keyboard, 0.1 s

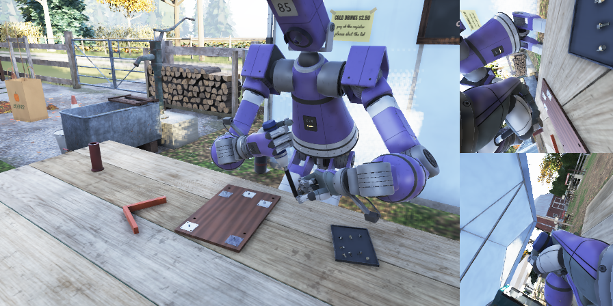R 166 209 751, 91 -41 3, 0 -9 -100, 0, tips 34 65 102, 20 38 67, 5 37 67, -9 34 61. L 168 401 738, -87 46 16, -22 -9 -97, 0, tips 19 -41 106, 19 -52 107, 7 -45 63, -10 -44 56. Base. Camera 498, 0 35 94, 100 0 0

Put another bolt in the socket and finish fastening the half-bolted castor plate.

R> index 1 0 0 L> d2 f3 middle 0 0 1
